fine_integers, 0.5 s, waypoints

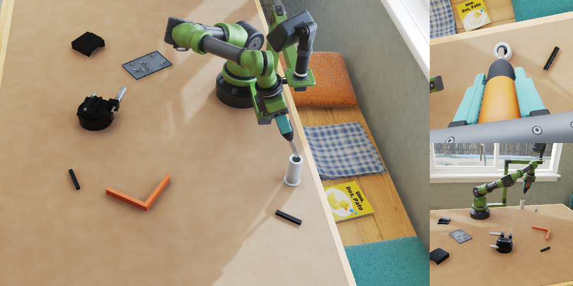R -29 409 235, -37 0 -93, 0 100 0, 36. Camera 364 1585 1354, -13 -70 -70, -99 14 4
-2926,40922,23502,49,-27590,45,3581

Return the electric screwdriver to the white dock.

-4739,41048,18868,44,-28564,19,0
